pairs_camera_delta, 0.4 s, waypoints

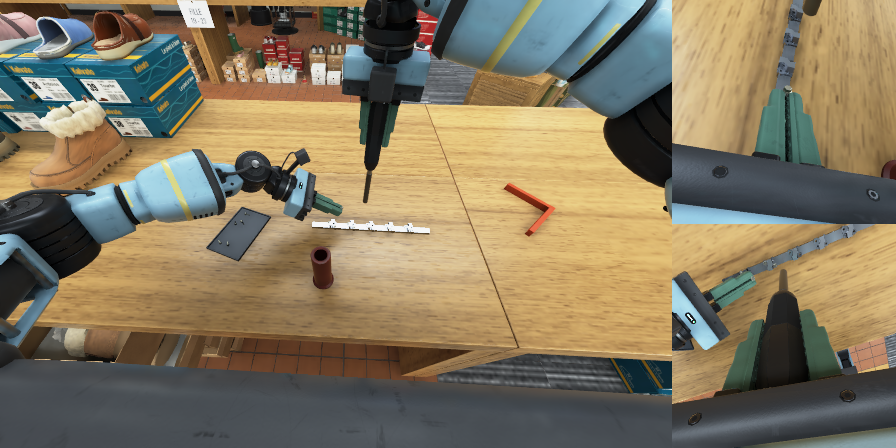R 67 -151 398, -1 62 79, 98 17 -13, 27. L 1 -36 562, 85 34 40, -4 80 -60, 2. Base. Camera 1258, 0 -60 -80

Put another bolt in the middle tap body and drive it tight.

R: position x=+18 y=-9 z=-6 rotation rx=+0.0 ry=+0.0 rz=-0.1 grip=-27 | L: position x=+60 y=-7 z=-12 rotation rx=-0.2 ry=+15.4 rz=-15.7 grip=-1 | base forward=+0 left=-1 turn_left=+0.0
